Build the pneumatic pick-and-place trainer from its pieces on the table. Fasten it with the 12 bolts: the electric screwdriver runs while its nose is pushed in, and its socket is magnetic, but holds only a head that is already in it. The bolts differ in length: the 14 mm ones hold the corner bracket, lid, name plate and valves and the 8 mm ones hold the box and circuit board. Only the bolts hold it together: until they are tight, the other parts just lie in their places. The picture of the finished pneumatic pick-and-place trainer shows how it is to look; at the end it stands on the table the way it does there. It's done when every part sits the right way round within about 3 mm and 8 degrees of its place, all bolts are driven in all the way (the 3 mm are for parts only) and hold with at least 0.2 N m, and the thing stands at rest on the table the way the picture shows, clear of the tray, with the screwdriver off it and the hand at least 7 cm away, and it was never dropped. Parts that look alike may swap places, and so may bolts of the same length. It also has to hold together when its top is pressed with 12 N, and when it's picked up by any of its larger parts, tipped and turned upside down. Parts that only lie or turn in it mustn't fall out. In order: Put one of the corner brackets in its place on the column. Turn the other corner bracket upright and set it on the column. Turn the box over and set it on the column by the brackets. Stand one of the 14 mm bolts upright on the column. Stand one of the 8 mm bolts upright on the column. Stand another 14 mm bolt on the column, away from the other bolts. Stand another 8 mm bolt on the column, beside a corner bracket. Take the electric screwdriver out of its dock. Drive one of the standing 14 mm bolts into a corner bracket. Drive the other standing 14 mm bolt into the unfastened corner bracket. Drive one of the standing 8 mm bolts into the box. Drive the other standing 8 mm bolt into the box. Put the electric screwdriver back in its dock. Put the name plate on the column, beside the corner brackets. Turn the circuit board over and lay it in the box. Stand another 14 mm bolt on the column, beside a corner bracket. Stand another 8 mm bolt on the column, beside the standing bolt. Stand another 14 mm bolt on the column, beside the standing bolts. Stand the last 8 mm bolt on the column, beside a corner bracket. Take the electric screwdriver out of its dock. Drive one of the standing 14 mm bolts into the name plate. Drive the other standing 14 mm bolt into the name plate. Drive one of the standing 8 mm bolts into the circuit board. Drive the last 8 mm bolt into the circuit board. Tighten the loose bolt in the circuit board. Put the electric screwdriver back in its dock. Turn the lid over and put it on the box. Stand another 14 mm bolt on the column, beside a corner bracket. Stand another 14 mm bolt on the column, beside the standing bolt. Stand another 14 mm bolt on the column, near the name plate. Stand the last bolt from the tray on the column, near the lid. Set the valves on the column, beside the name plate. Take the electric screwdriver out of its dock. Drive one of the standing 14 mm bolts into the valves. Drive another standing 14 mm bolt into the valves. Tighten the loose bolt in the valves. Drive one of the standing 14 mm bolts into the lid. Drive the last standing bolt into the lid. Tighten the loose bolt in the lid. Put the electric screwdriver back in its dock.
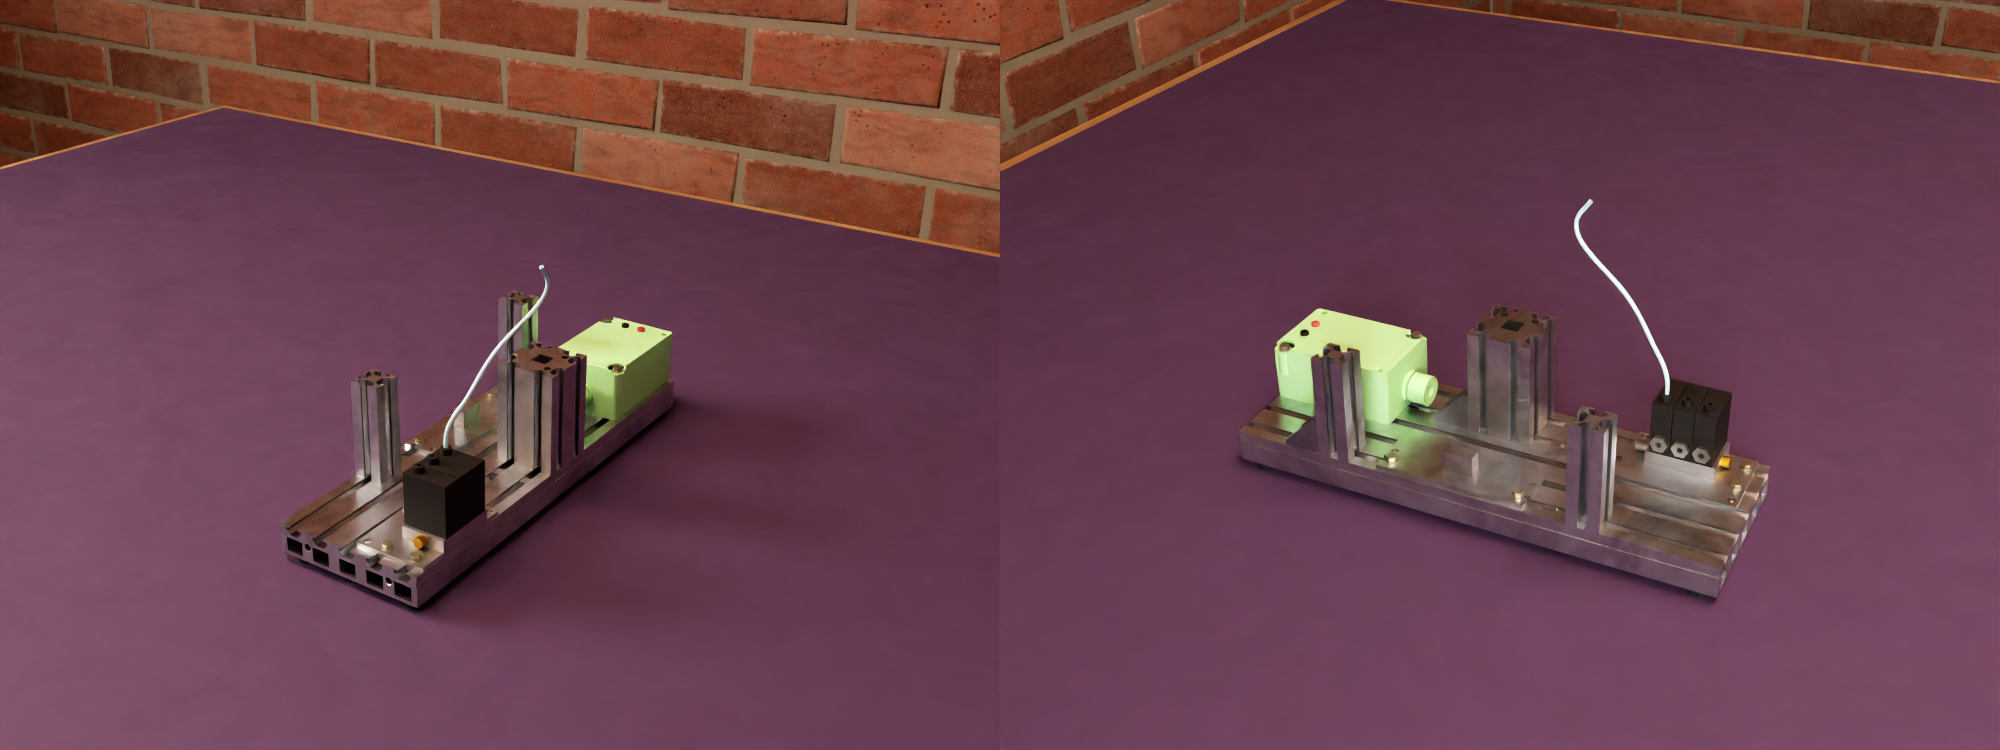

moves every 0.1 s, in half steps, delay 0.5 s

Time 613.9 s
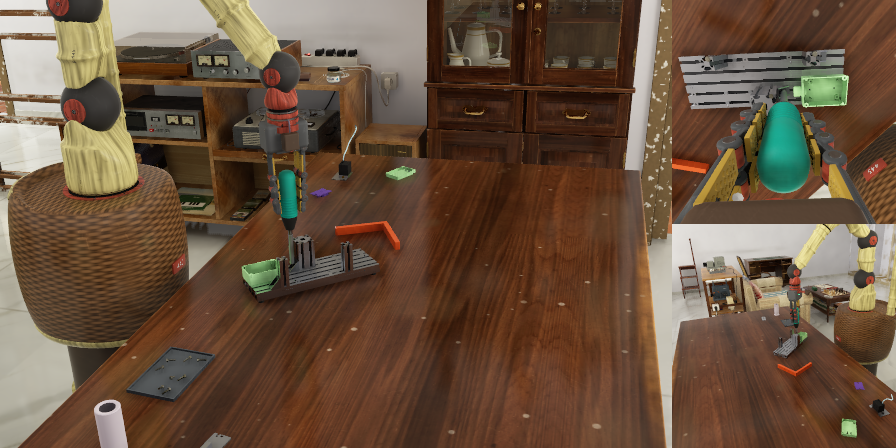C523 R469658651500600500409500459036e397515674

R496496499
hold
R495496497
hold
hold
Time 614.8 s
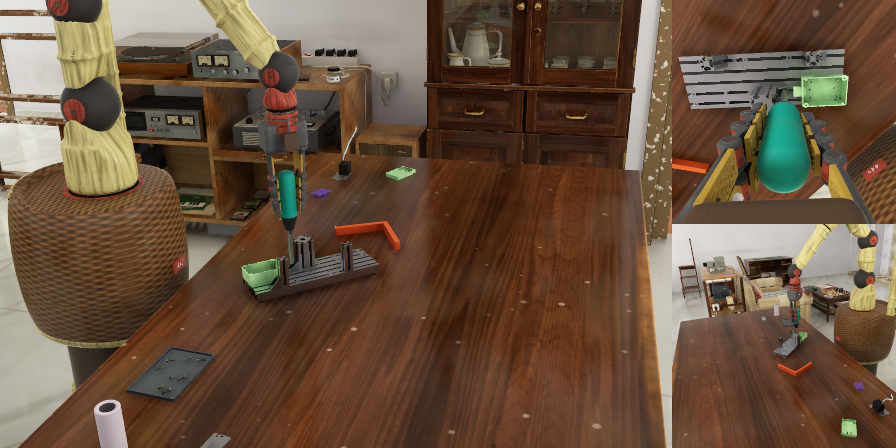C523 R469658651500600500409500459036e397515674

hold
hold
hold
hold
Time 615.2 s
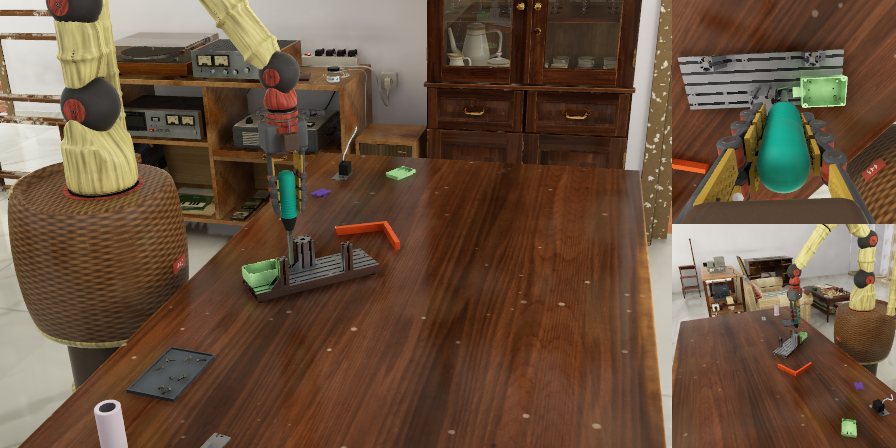C523 R469658650500600500409500459036e397515674

hold
hold
hold
hold
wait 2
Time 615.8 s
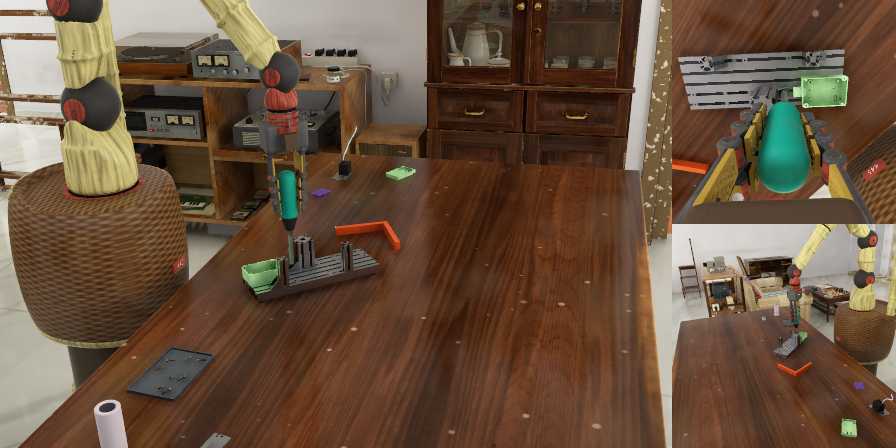C523 R469658651500600500409500459036e397515674

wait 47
R498490499
hold
hold
hold
hold
hold
hold
hold
hold
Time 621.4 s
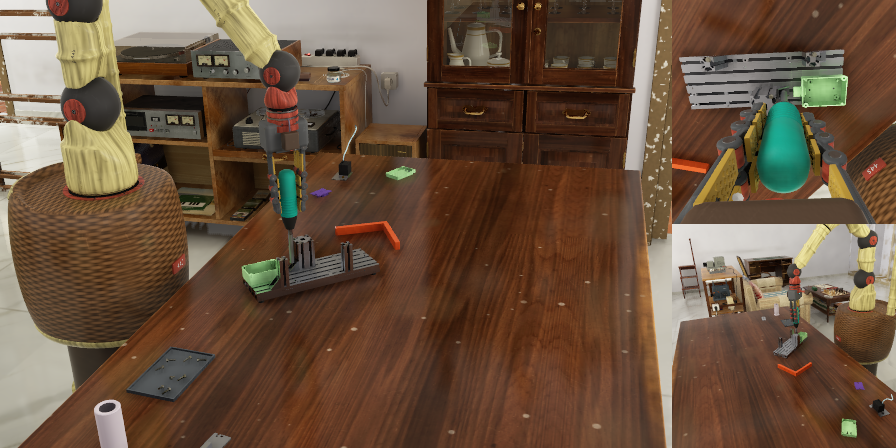C523 R469657651500600500409500459036e397515674

hold
hold
hold
hold
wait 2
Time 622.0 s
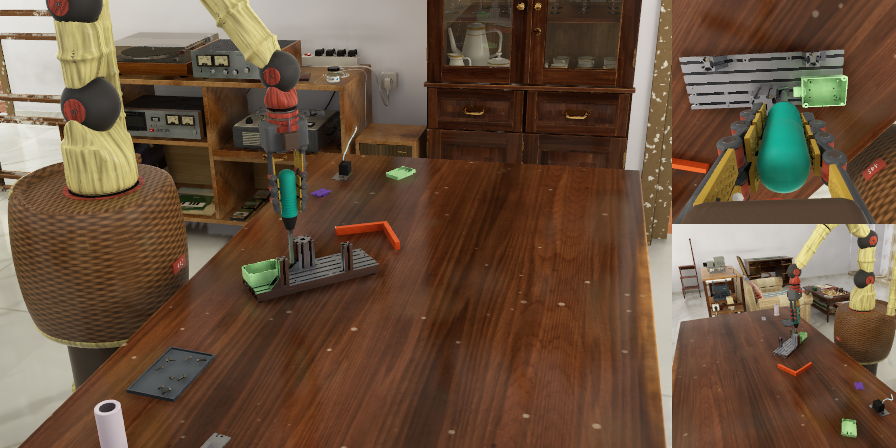C523 R469658651500600500409500459036e397515674

hold
hold
hold
hold
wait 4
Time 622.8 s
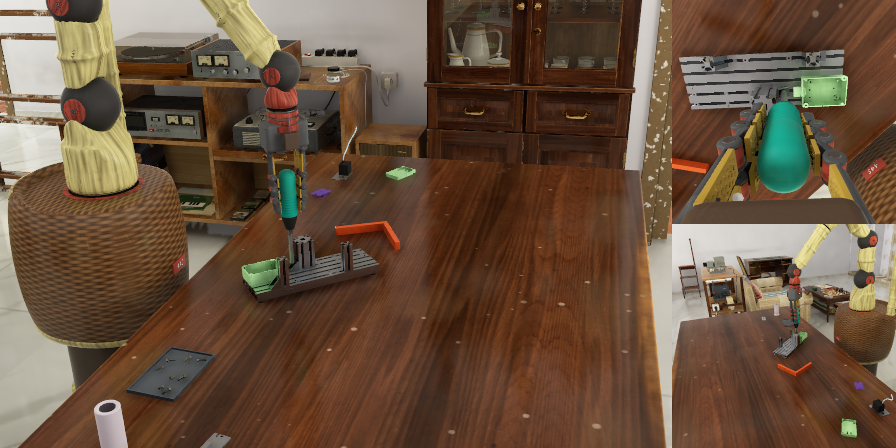C523 R469658651500600500409500459036e397515674

hold
hold
hold
hold
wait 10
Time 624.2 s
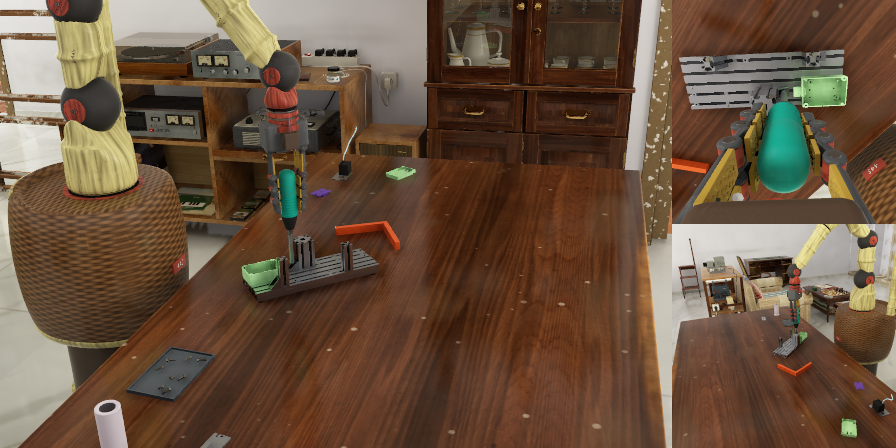C523 R469658651500600500409500459036e397515674

hold
hold
hold
hold
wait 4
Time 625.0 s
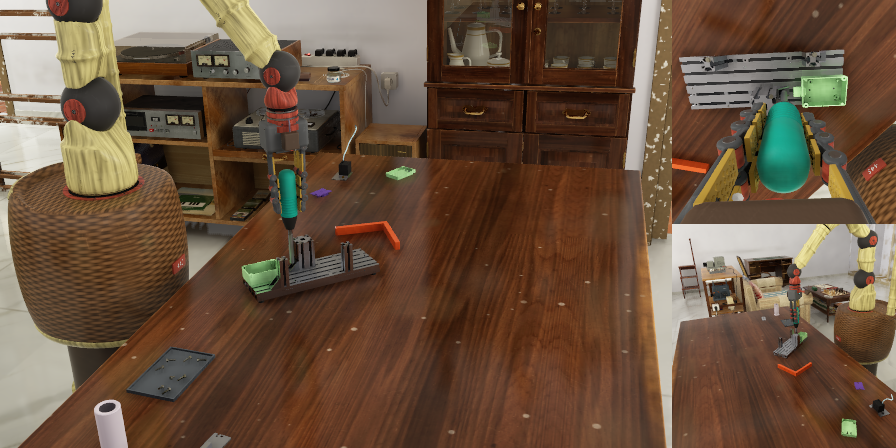C523 R469658651500600500409500459036e397515674

hold
hold
hold
hold
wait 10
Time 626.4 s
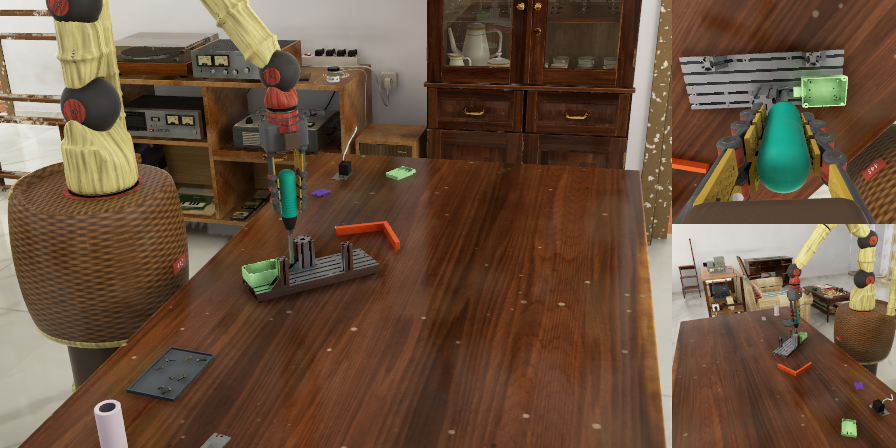C523 R469658651500600500409500459036e397515674

hold
hold
hold
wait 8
R496496499
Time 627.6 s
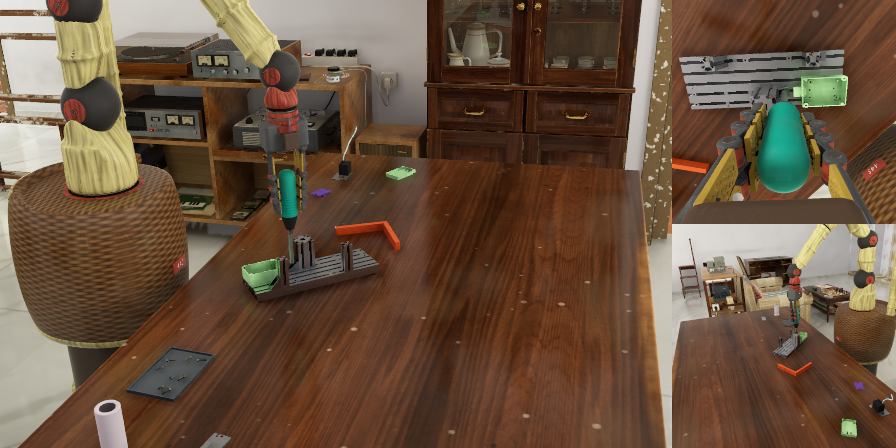C523 R469658651500600500409500459036e397515674

R496498499
R497500501
R497500501
R497502501
R496502499
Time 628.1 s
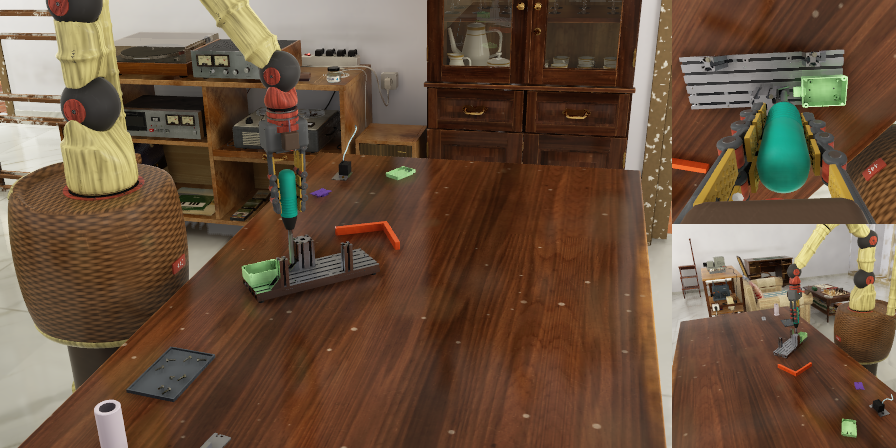C523 R469658651500600500409500459036e397515674

R498500499
R498498499
R499498497
R498500499
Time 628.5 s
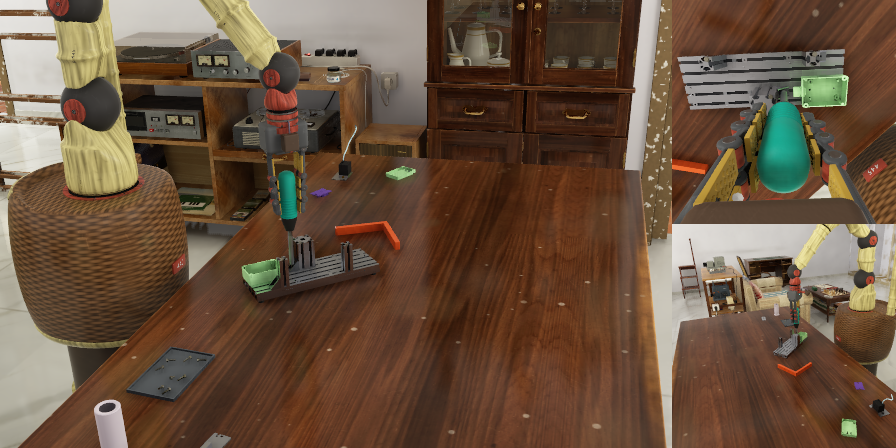C523 R469659651500600500409500459036e398515674

hold
R498494499
hold
hold
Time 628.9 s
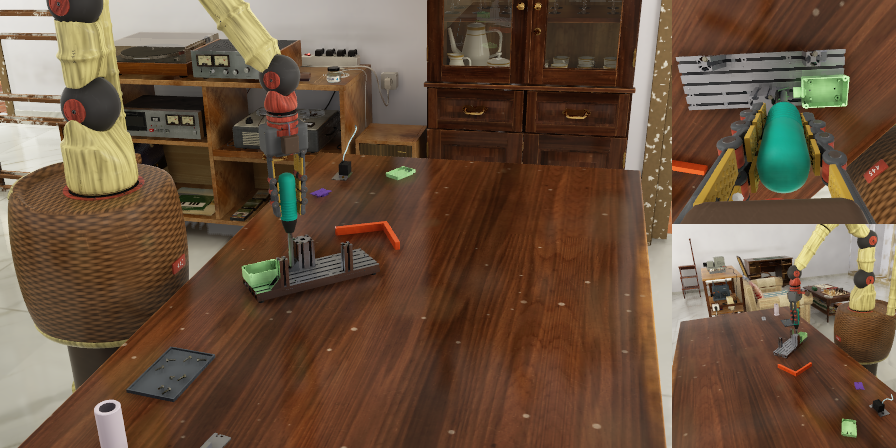C523 R469660651500600500409500459036e398515673

hold
hold
hold
hold
hold
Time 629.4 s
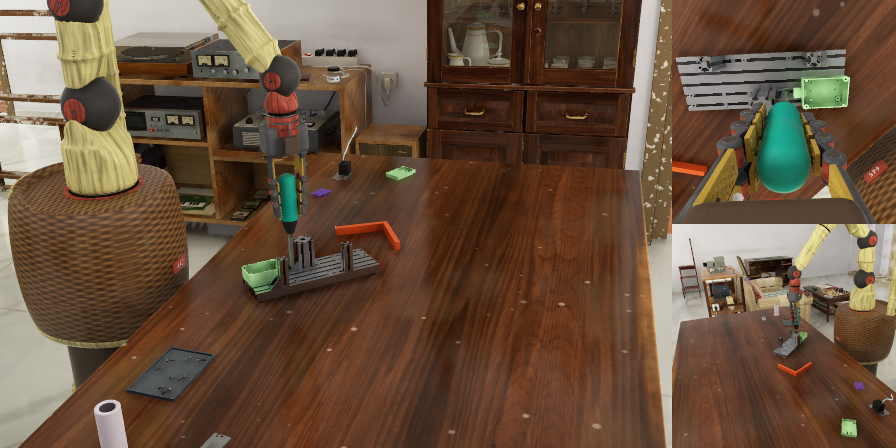C523 R469660651500600500409500459036e398516673

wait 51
R498496499
R498498499
hold
R497498501
hold
R494496501
hold
R494496498
R497496498
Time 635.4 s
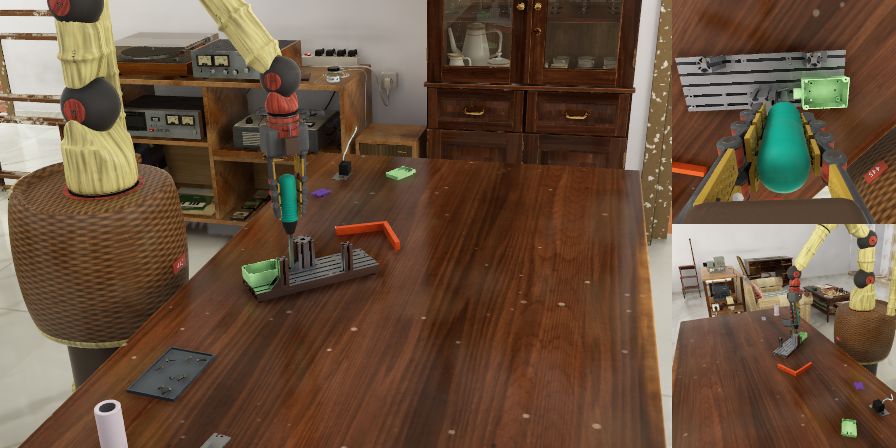C523 R469660651499600500409499459036e399516673

R498496496
R499496497
hold
hold
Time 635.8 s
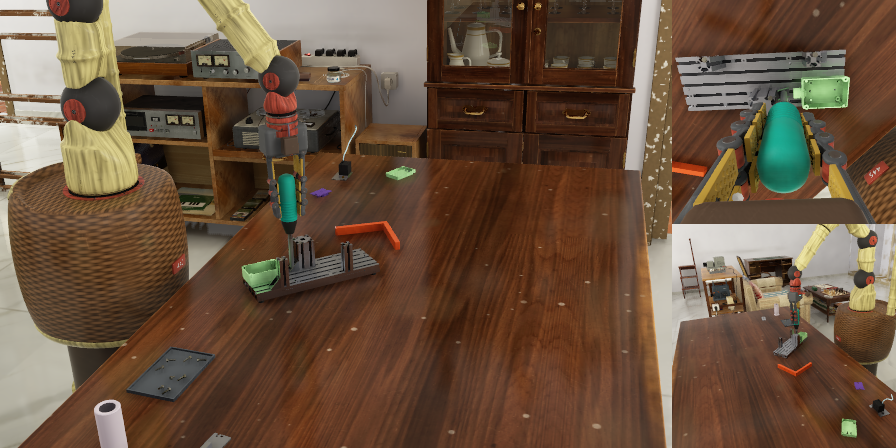C523 R469660651500600500409500459036e398515673

R497496501
hold
hold
hold
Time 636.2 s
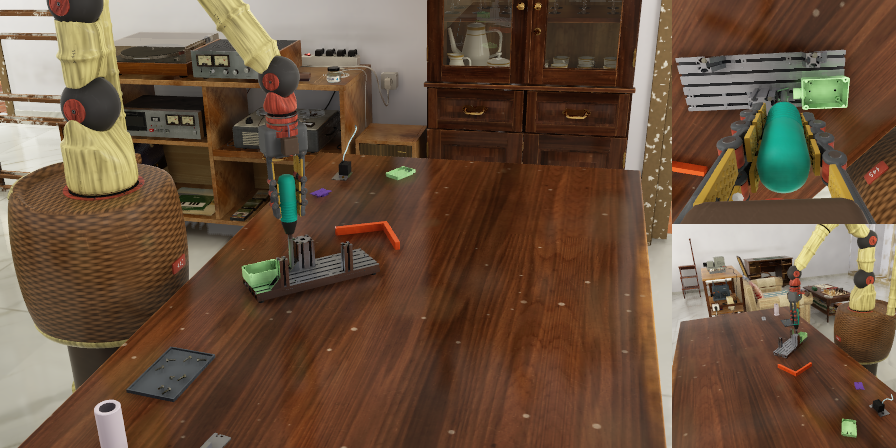C523 R469660650500600500409500459036e398516673

hold
hold
hold
hold
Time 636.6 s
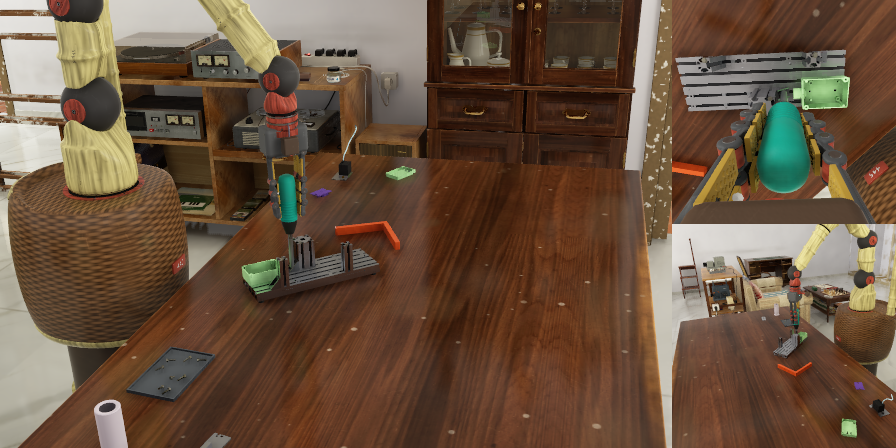C523 R469660651500600500409500459036e398516673

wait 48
R498500499
R498504499
R497506501
R497506501
R496506499
hold
R496506499
R497506501
hold
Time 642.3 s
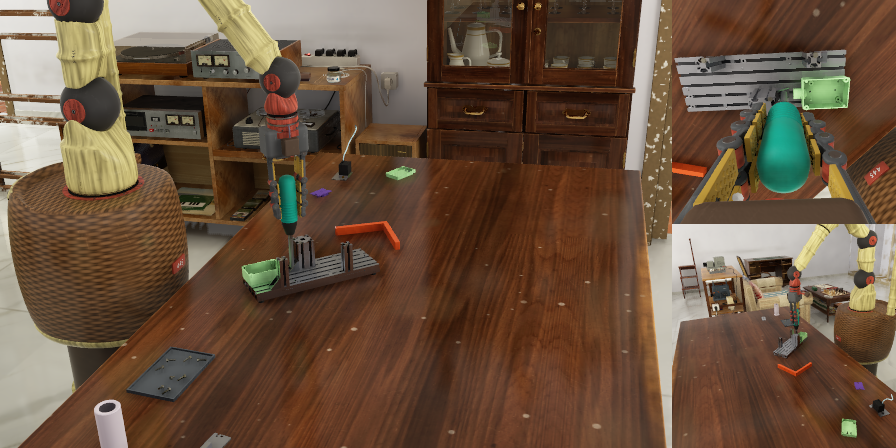C523 R469661651500600500409500459036e399516673

R496506499
R496506499
R496508499
hold
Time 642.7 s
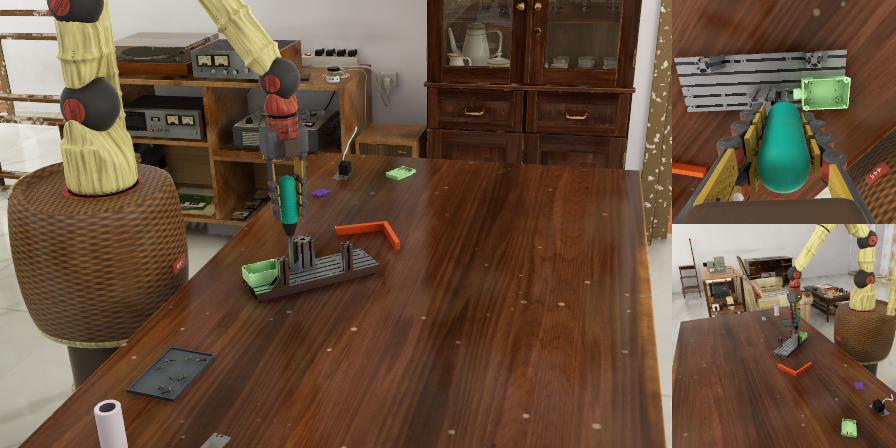C523 R469661651500600500409500459036e400516673

hold
hold
hold
R496506499
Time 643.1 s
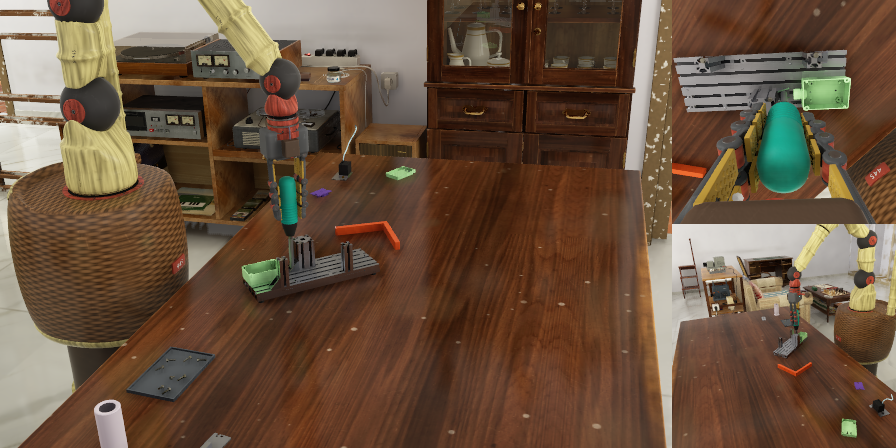C523 R469661651500600500409500459036e400516673

hold
hold
hold
hold
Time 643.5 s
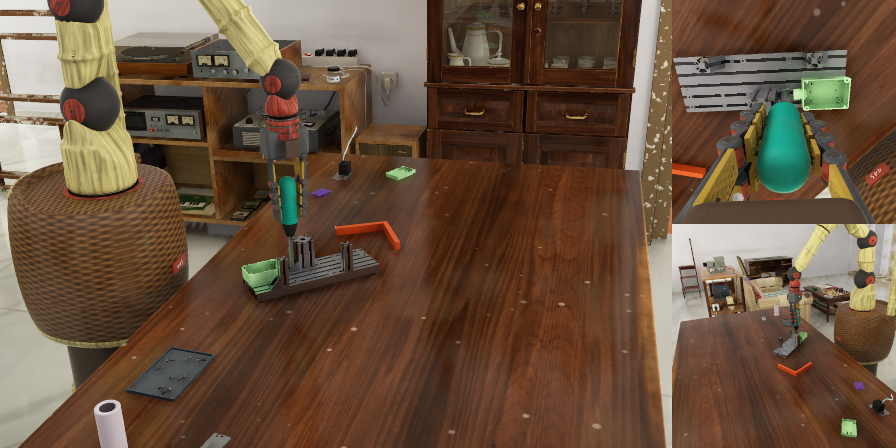C523 R469661651499600500409500459036e400516673

R496506499
hold
R496508499
hold
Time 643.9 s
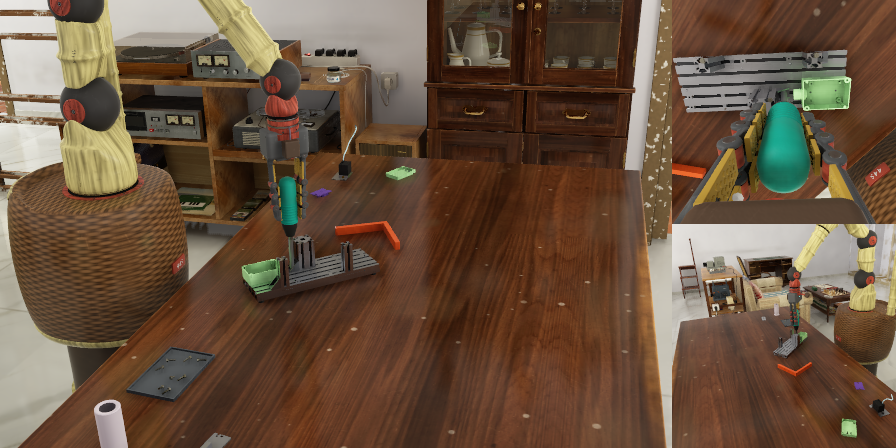C523 R469662650500600500409500459036e400516673

hold
hold
hold
hold
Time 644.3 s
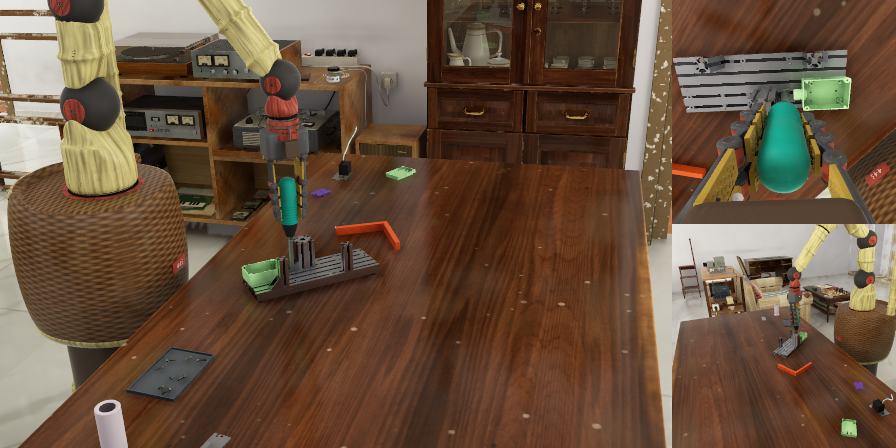C523 R469662650500600500409500459036e400517673

hold
hold
hold
hold
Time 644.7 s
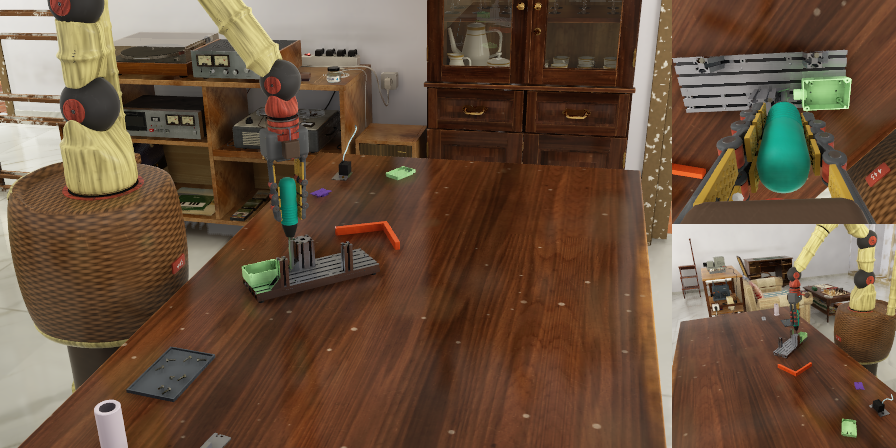C523 R469662650500600500409500459036e400517673

hold
hold
R496506499
hold
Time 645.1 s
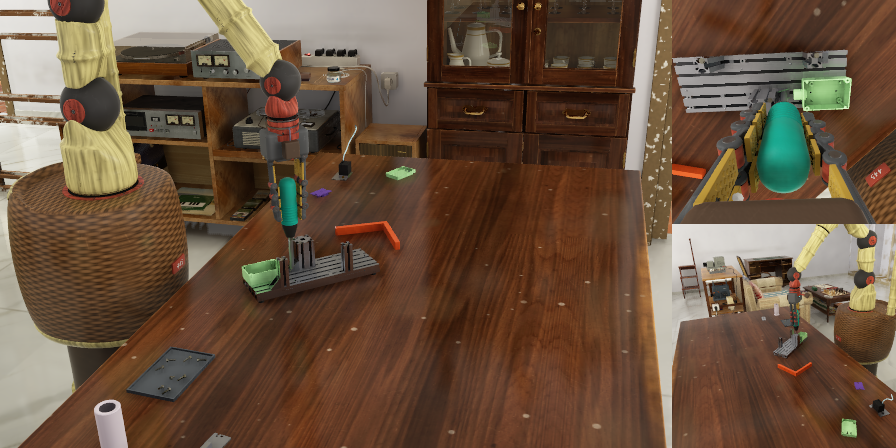C523 R469662650500600500409500459036e400517673

R496508499
hold
hold
hold
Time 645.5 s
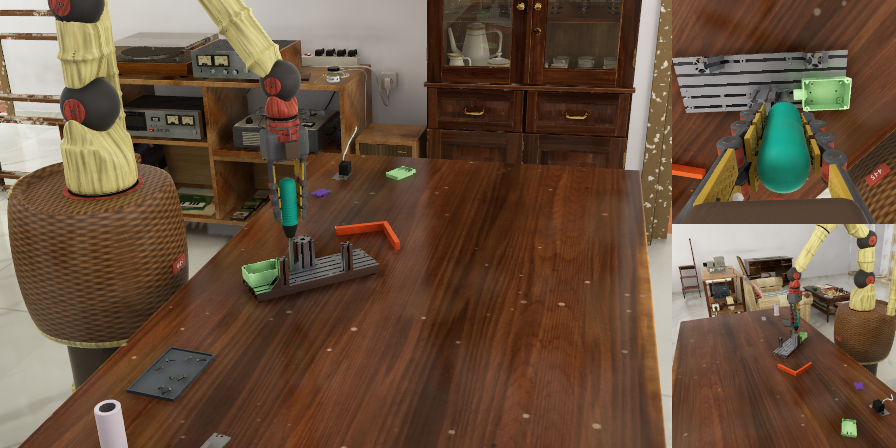C523 R469662650500600500409500459036e400517673

hold
hold
R496508499
hold
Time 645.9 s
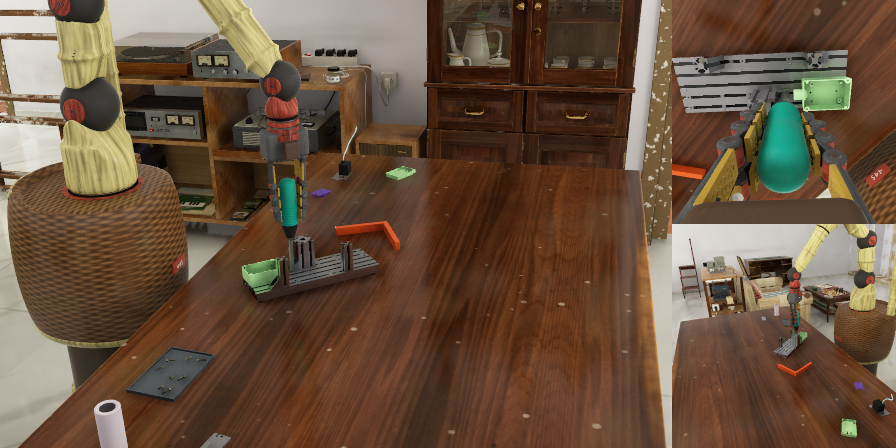C523 R469662650500600500409500459036e400517673

hold
hold
hold
hold
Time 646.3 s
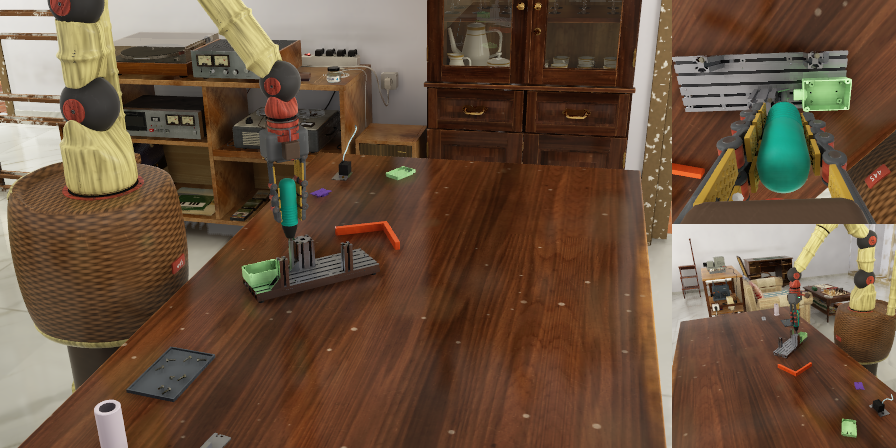C523 R469662651500600500409500458036e401517673

hold
hold
R496506499
hold
R496508499
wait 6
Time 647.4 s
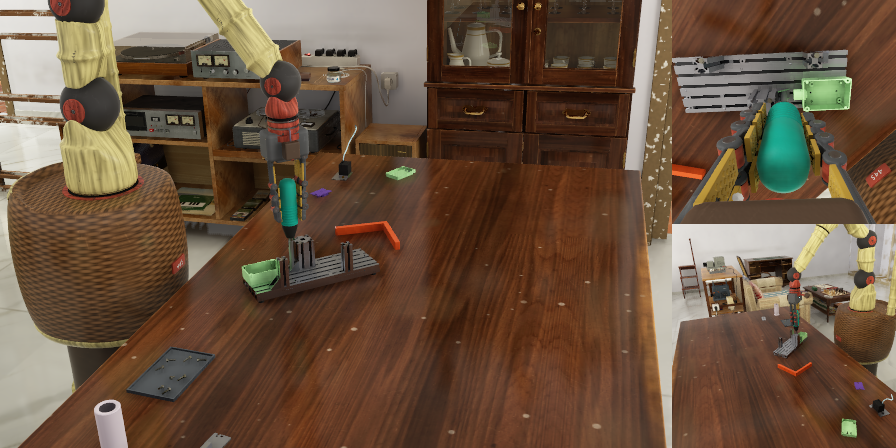C523 R469662650500600500409500459036e401517672

hold
hold
hold
hold
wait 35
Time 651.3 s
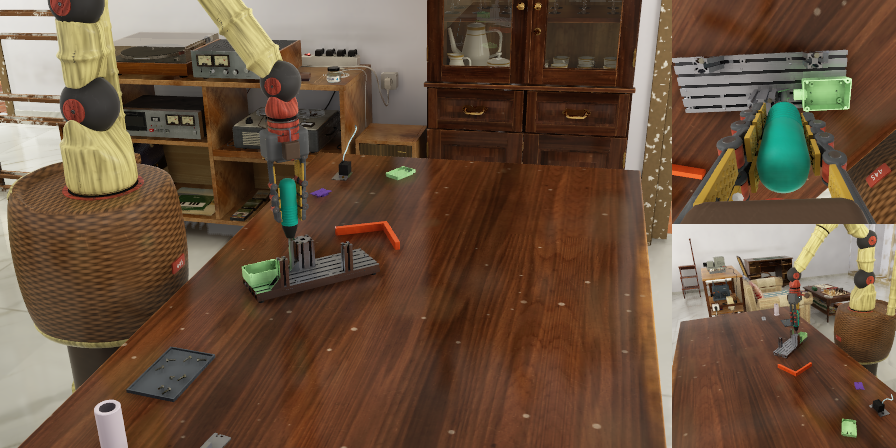C523 R469662650499600500409500459036e401517672

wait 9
R496502499
R494488501
R494468501
R494446501
R497426501
R500422500
R506432499
R521446497499500502500
R538460494499500504500
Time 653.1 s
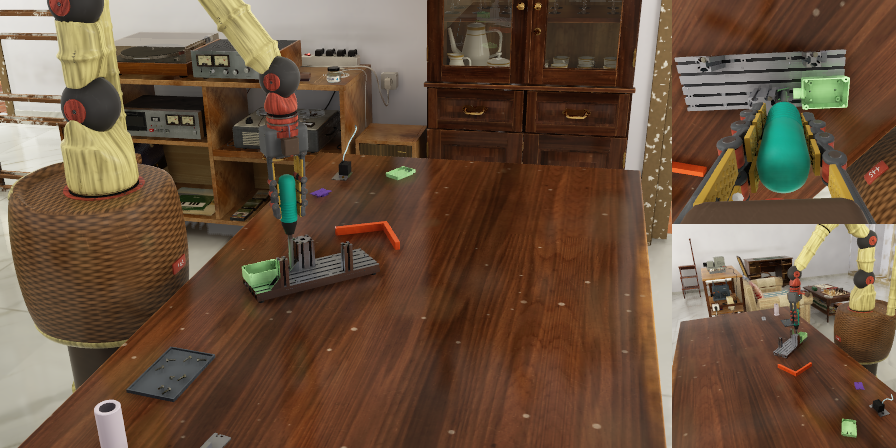C523 R469658651500600500409500459036e396514674

R566470491499500509500
R588474491498500513500
R603484494496500517500
R603496496496500514500
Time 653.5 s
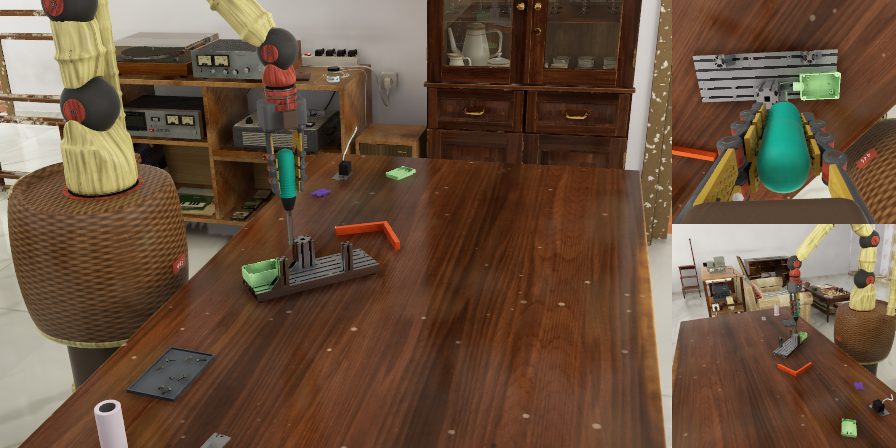C523 R470644651500600500409500459036e391511676

R595510498496500509500
R577518496498500506500
R550524497499500502500
R524520497
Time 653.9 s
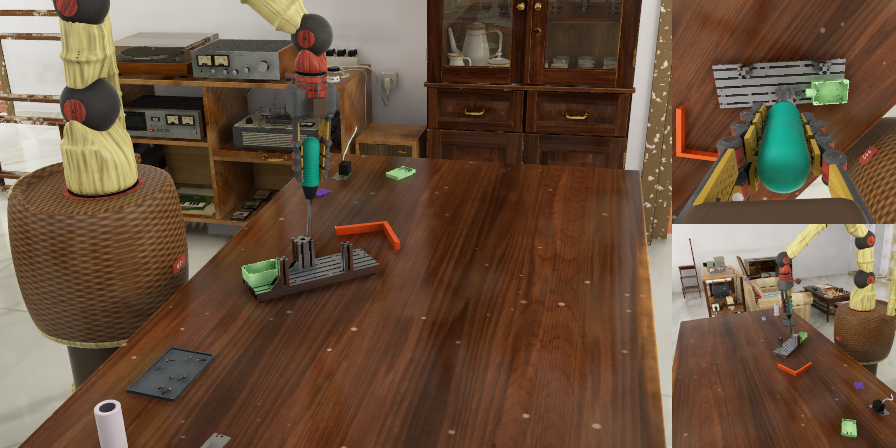C523 R490640649488599498410488459036e407516674

R506510499
hold
R497494498500500500500
hold
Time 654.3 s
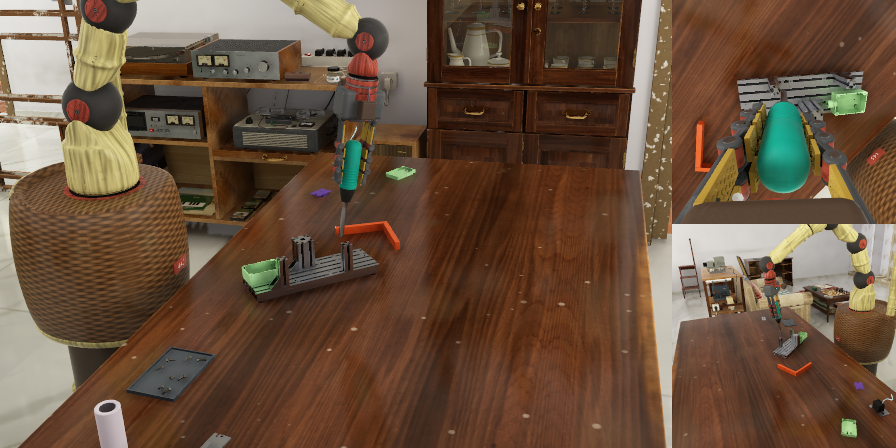C523 R505645649483599497410483459036e424526672

hold
hold
hold
hold
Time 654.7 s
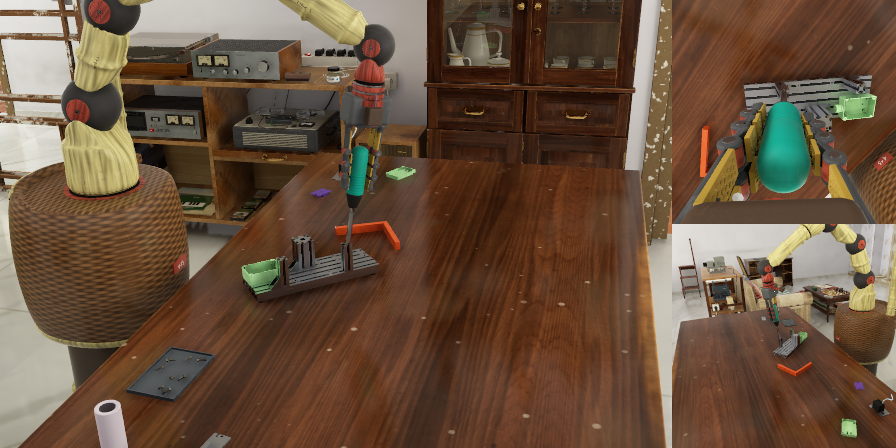C523 R505646649484599496410484459036e425527672

hold
hold
hold
hold
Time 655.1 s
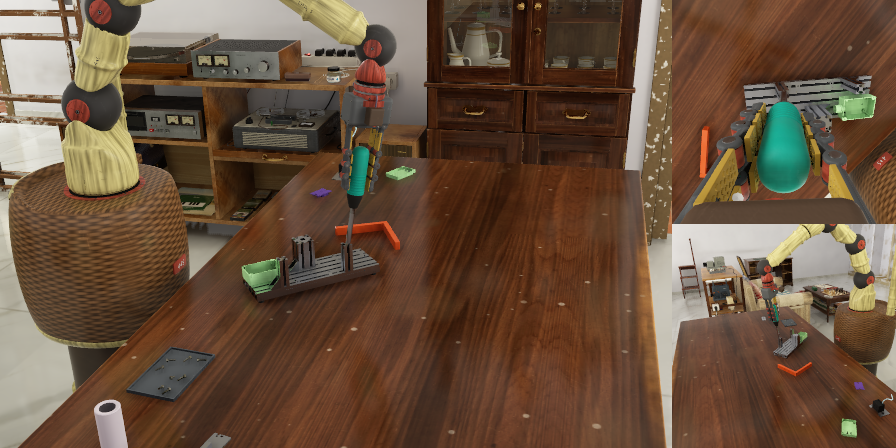C523 R506646649484599496410484459036e425527671

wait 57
R496496499
R494498498
hold
R495496497
R497496498
R497498498
hold
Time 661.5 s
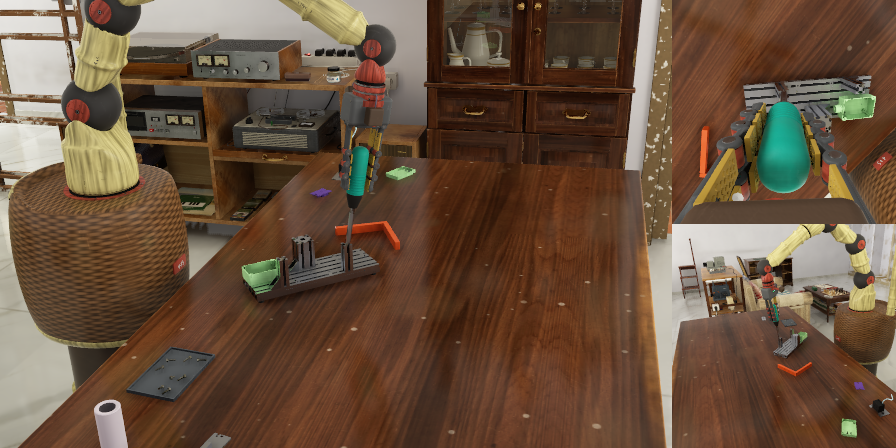C523 R505646649484599496410484459036e425527671

R497494498
hold
hold
hold
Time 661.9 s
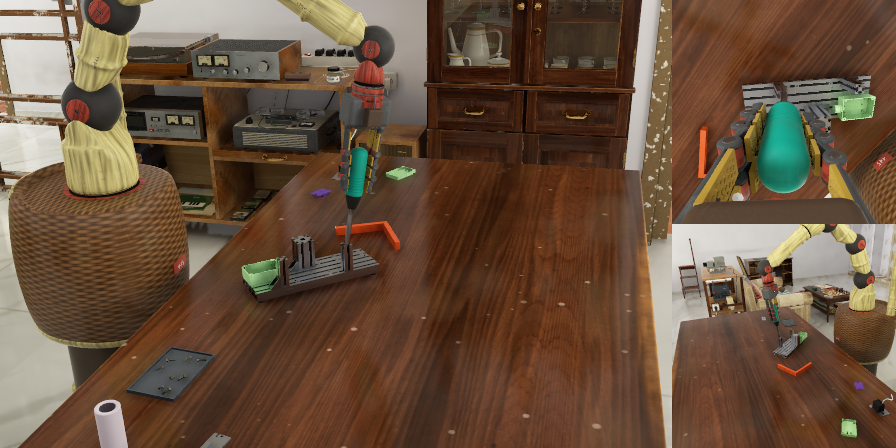C523 R505647648484599496410484459036e425527671

hold
hold
hold
hold
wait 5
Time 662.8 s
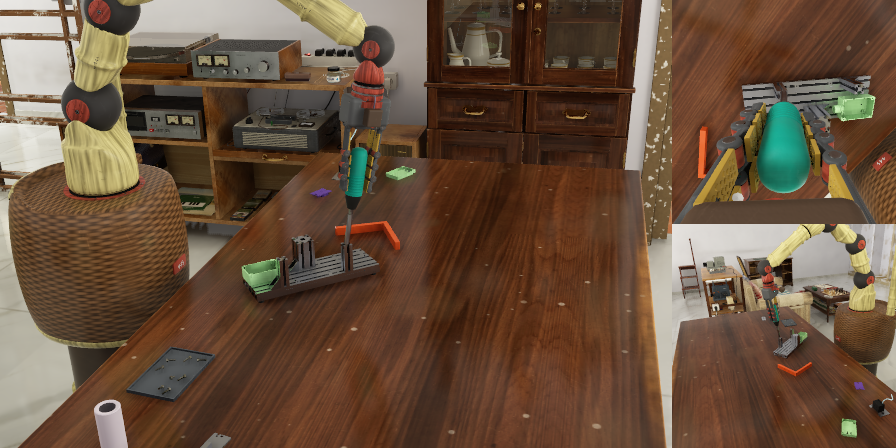C523 R505647648484599496410484459036e425527671

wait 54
R497496498
R497498498
R497500498
R496500499
hold
R492498497501500498500
R483496496504500491500
R473494494505500482500
R468494493505500477500
R471496493506496480500
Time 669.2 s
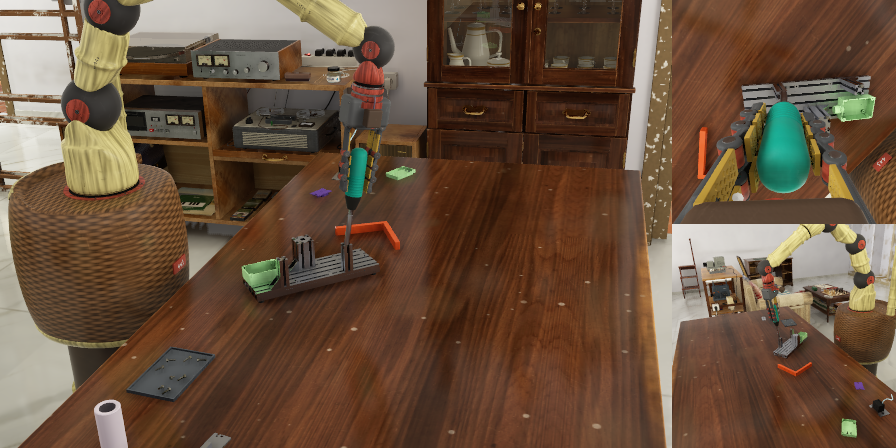C523 R505647648484599496410484459036e425527671

R482496495504482491500
R492498497501468498500
R498498499499460502500
R498498499499460502500
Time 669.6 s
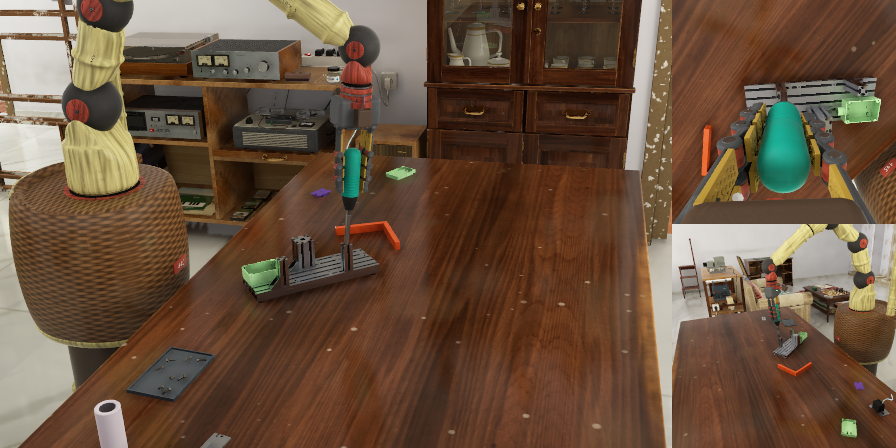C523 R501646647495600499409495459036e416522671

R496496499500460500500
R496496499500458500500
R496496499500458500500
R498496499502458501500
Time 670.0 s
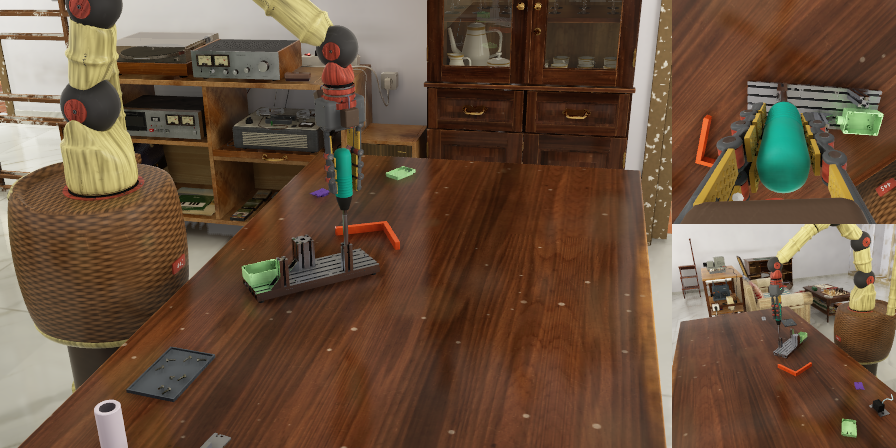C523 R499646647500600500418500442036e412520671

R498496499502460501500
R498496499499460502500
R496496499500460500500
R496496499500460500500
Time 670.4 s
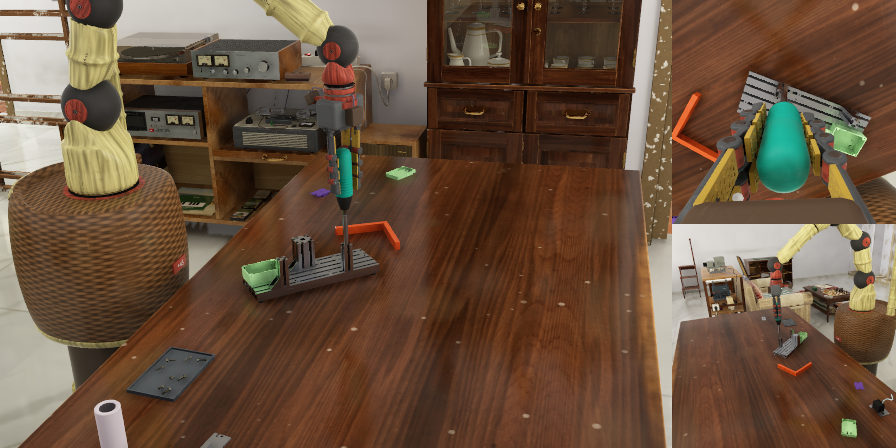C523 R498646648501600500442500419036e412520671

R497496498502460501500
R498496499501458503500
R498496499499458502500
R496498499500460500500
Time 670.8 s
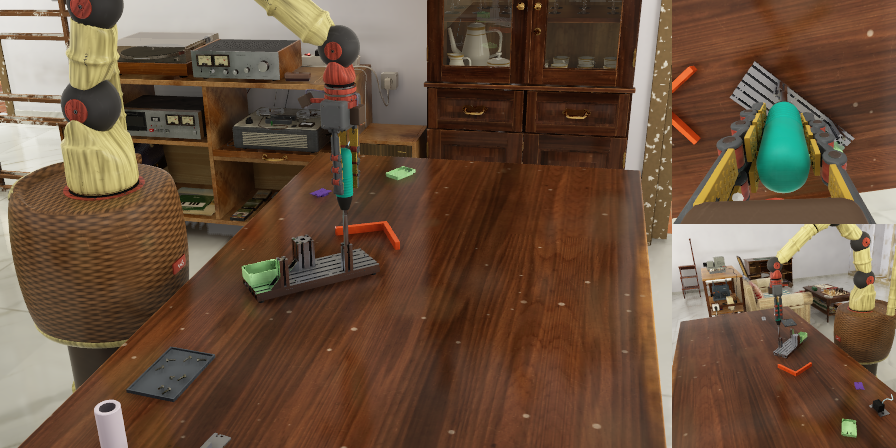C523 R498646648501600500467500405036e412520671

R496498499500460500500
R497496498500460500500
R498496499501460503500
R498496499501464503500
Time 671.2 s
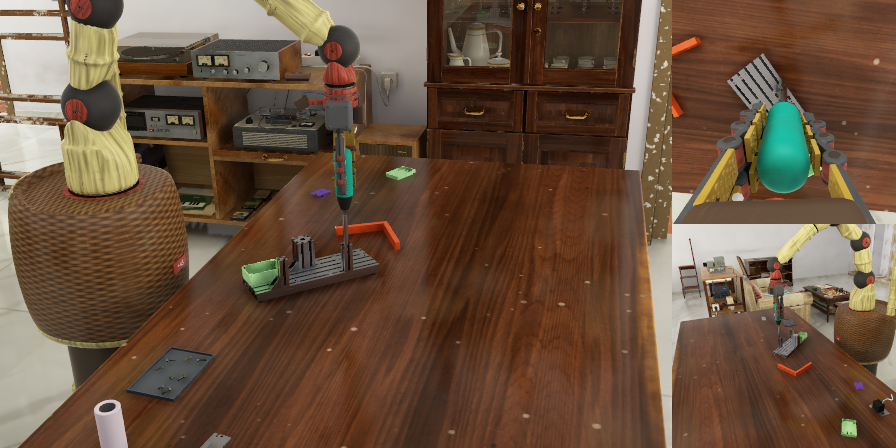C523 R498646648500600500497500400036e412520671

R498498499500478500500
R496498499500492500500
R496496499500498500500
hold
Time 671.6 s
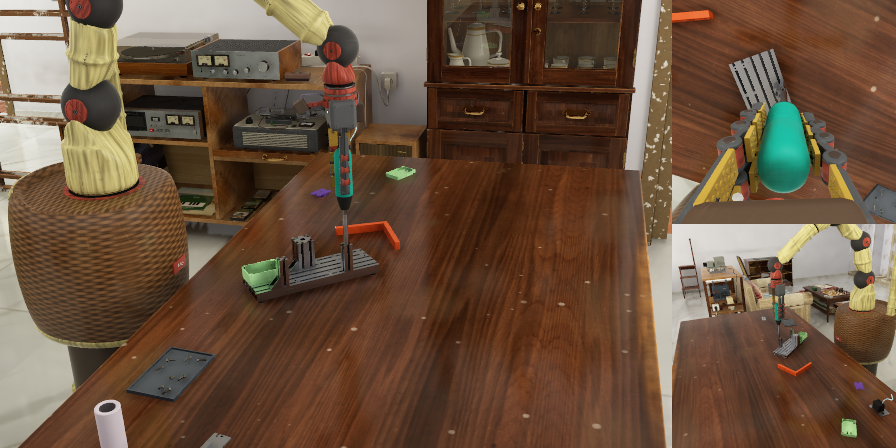C523 R498646648501600500522500402036e412520671

hold
hold
hold
hold
